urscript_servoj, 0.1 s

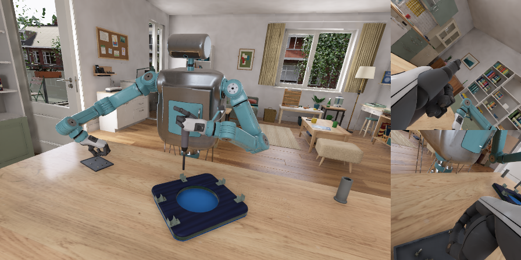R joints 47 50 -43 74 97 -104 -93, 393 -348 36, -25 -7 -96, -39 92 4, 0, tips 18 39 106, 19 52 108, 7 44 67. L joints 19 34 -17 123 107 -43 36, 400 53 304, -36 -93 9, -93 35 -4, 0, tips 66 -95 80, 22 -33 66, 4 -30 62. Torso joints 269. Base. Camera 1108 356 497, -91 -27 -30, -31 95 7
servoj([0.8227, 0.8762, -0.7472, 1.2966, 1.6896, -1.8165, -1.6189]) # right
rq_move(255) # right
set_thumb([0.018, 0.039, 0.106]) # right
set_index([0.019, 0.052, 0.108]) # right
set_middle([0.007, 0.044, 0.067]) # right
servoj([0.3335, 0.5876, -0.2977, 2.1484, 1.8723, -0.7490, 0.6237]) # left
rq_move(255) # left
set_thumb([0.066, -0.095, 0.080]) # left
set_index([0.022, -0.033, 0.066]) # left
set_middle([0.004, -0.030, 0.062]) # left
set_torso([0.269])
set_base([0.000, 0.000, 0.0000])

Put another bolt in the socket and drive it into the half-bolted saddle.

servoj([0.8232, 0.9025, -0.7124, 1.3628, 1.7302, -1.8109, -1.5137]) # right
set_thumb([0.018, 0.041, 0.105]) # right
set_index([0.019, 0.050, 0.107]) # right
set_middle([0.007, 0.044, 0.068]) # right
servoj([0.4732, 0.6191, -0.3323, 2.1833, 1.8264, -0.7378, 0.8027]) # left
set_thumb([0.063, -0.096, 0.080]) # left
set_index([0.022, -0.036, 0.061]) # left
set_middle([0.005, -0.034, 0.058]) # left
